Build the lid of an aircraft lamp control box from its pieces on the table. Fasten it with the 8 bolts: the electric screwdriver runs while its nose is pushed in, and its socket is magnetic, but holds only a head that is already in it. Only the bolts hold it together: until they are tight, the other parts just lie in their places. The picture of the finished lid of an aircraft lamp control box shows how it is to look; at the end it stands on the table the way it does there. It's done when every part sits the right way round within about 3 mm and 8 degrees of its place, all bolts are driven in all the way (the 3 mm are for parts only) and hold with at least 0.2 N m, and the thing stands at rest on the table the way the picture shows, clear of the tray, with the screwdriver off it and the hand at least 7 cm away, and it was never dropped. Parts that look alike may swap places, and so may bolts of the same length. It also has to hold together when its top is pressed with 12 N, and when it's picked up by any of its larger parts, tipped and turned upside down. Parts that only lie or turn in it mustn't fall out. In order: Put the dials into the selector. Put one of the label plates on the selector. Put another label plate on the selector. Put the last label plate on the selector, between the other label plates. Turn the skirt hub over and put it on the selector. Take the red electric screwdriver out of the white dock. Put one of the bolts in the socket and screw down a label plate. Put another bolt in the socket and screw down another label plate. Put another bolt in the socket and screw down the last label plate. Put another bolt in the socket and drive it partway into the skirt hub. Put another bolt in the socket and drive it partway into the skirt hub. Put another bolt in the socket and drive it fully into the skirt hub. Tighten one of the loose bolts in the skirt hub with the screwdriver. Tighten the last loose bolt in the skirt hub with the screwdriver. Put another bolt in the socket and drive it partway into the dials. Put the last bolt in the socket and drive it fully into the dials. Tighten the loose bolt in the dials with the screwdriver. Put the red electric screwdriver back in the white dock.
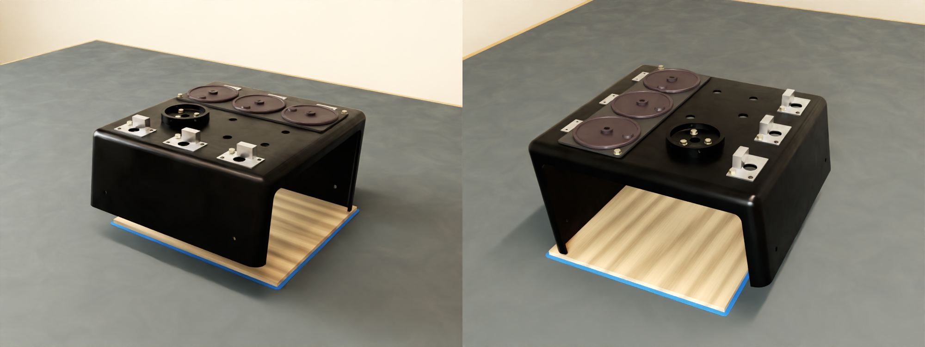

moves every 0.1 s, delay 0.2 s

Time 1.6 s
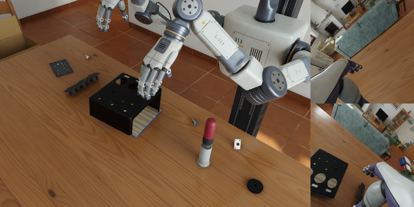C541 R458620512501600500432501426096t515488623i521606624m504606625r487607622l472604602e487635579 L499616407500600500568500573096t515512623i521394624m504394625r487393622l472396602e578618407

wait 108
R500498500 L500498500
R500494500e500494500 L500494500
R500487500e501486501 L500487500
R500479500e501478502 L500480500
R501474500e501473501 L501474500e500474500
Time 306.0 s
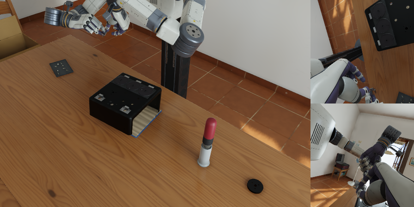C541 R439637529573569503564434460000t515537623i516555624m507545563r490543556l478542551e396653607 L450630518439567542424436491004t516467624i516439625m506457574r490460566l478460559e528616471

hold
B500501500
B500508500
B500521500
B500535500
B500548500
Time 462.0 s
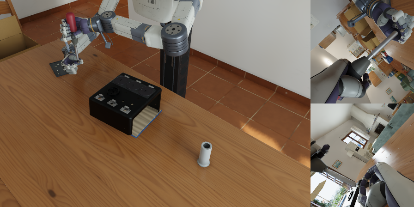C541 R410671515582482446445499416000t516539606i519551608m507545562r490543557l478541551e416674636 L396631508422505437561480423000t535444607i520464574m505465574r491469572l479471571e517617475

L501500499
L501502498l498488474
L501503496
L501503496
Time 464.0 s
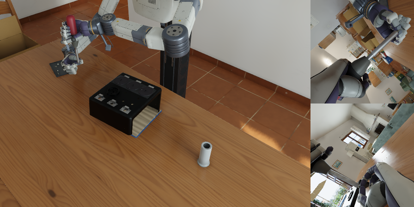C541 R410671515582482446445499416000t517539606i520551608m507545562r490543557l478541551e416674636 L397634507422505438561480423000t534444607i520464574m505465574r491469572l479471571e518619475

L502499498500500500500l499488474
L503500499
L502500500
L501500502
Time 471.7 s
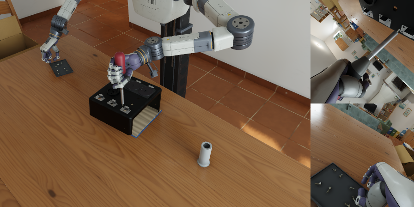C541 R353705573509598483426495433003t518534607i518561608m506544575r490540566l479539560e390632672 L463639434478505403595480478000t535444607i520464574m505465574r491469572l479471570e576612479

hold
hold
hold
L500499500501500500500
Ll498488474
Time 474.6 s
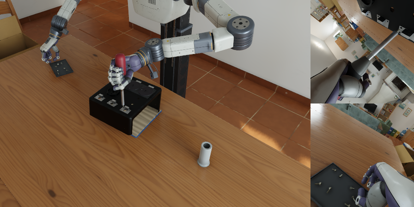C541 R353705573509598483426495433003t518534607i518561608m506544575r490540566l479539560e390632672 L464640434478505402595480478000t535444607i519464574m505465574r491469572l479472570e577613479

L500500501
L500501501
L500502501
L500502500l499488474
L501502500
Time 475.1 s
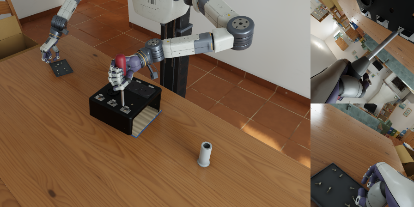C541 R353705573509598483426495433003t518534607i518561608m506544575r490540566l479539560e390632672 L464640434478505403595480478000t535444607i519464574m505465574r491469572l479472570e577613479

L501502500
L500502501r500489475
L500502500
L500503500i501494478
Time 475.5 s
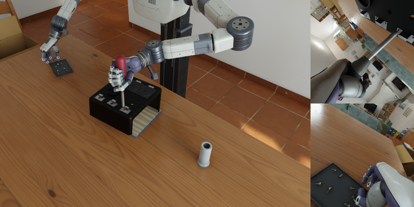C541 R353705573509598483426495433003t518534607i518561608m506544575r490540566l479539560e390632672 L464642434478505403595480478000t535444607i519464574m505465574r491469572l479471570e577613479

L500503500r499489475
L500503501l498488474
L500499500
hold
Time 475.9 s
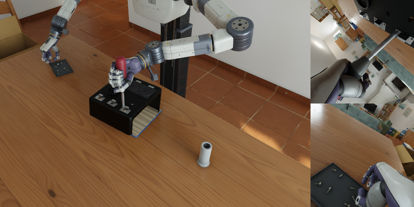C541 R353705573509598483426495433003t518534607i518561608m506544575r490540566l479539560e390632672 L464643434478505403595480478000t535444607i520465574m505465574r491469572l479471570e576614479

hold
hold
hold
hold
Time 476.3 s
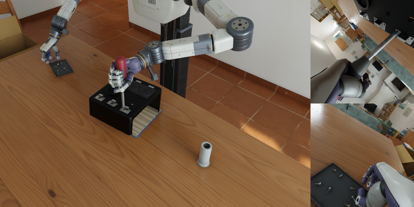C541 R353706573509598483426495433003t518534607i518561608m506544575r490540566l479539560e390632672 L464643434478505403595480478000t535444607i520465574m505465574r491469572l479472570e577614479

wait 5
L501500501
hold
L501501501
L500501501
Ll499488474
L499501501r498489475
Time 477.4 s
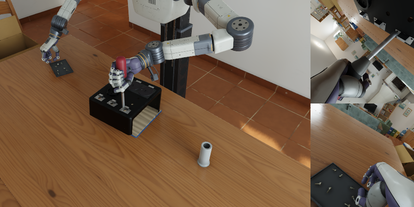C541 R353705573509598483426495433003t518534607i518561608m506544575r490540566l479539560e390632672 L464643434478505402595480478000t535444607i520465574m505465574r491469572l479472570e577614479

L499501500
L499501500
L499500499
Lr499489475
L501499499l498488474
L502499499
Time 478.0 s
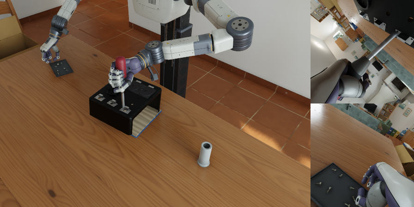C541 R353705573509598483426495433003t518534607i518561608m506544575r490540566l479539560e390632672 L464643434478505403595480478000t535444607i520465574m505465574r491469572l479472570e576614479

L502499500
L502499501
L501499502
L500499502
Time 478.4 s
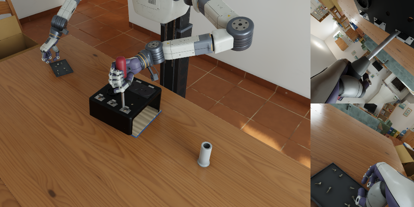C541 R353706573509598483426495433003t518534607i518561608m506544575r490540566l479539560e390632672 L464643434478506403595480477000t535444607i520465574m505465574r491469572l479472570e577614479

L499500502i500493478
L498500502r499489475l499488474
L498500501
L498500500
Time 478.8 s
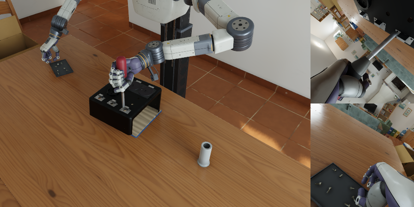C541 R353705573509598483426495433003t518534607i518561608m506544575r490540566l479539560e390632672 L464643434478505402596480478000t535444607i520465574m505465574r491469572l479472570e577614480

L498501499
L499500498
L501500498
L502500498
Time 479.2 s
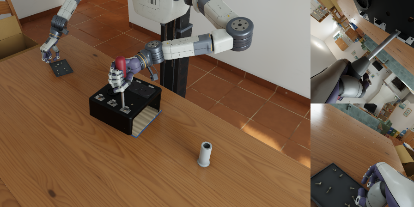C541 R353705573509598483426495433003t518534607i518561608m506544575r490540566l479539560e390632672 L463643434478505403595480478000t535444607i519465574m505465574r491469572l479472570e576614479

L503499499
L503499501l498488474
hold
L501500501
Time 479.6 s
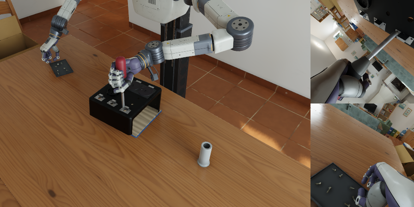C541 R353706573509598483426495433003t518534607i518561608m506544575r490540566l479539560e390632672 L464643434478506403595480477000t535444607i519465574m505465574r491469572l479472570e577614479

hold
Li501494478
hold
Lr500489475
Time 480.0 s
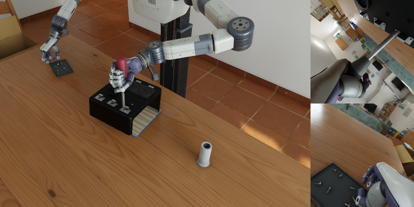C541 R353705573509598483426495433003t518534607i518561608m506544575r490540566l479539560e390632672 L464643434478505402596481478000t535444607i520465574m505465574r491469572l479472570e577614480

hold
Le506544514
Ll499488474
Lr499489475
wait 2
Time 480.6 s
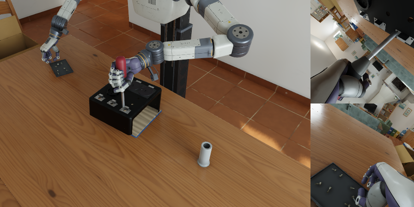C541 R353705573509598483426495433003t518534607i518561608m506544575r490540566l479539560e390632672 L464643434478505403595480477000t535443606i520465574m505465574r491469572l479472570e578622482

L500500499
L501500499t499487493
L501499500l498488474
L501499502
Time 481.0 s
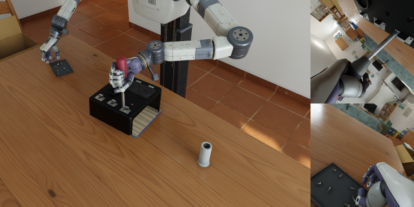C541 R353705573509598483426495433003t518534607i518561608m506544575r490540566l479539560e390632672 L464643434478505403596481478000t535443606i520465574m505465574r491469572l479472570e579625483

L500499503
L499500503
L497500503
L497500502
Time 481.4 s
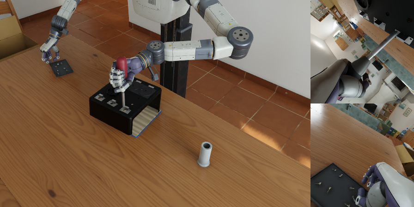C541 R353705573509598483426495433003t518534607i518561608m506544575r490540566l479539560e390632672 L464642434479505402596480478000t535443607i520465574m505465574r491469572l479472570e579625483

L497500500
L497500499
L499500498r498489475
L501500498
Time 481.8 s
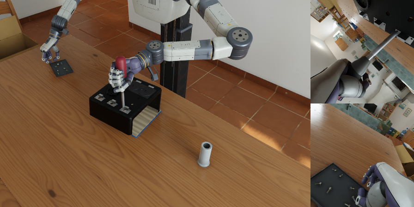C541 R353705573509598483426495433003t518534607i518561608m506544575r490540566l479539560e390632672 L464643434478505403595480478000t535443607i520465574m505465574r491469572l479472570e578626483

L502500498
L503499499
L503499500
L502500501r499489475
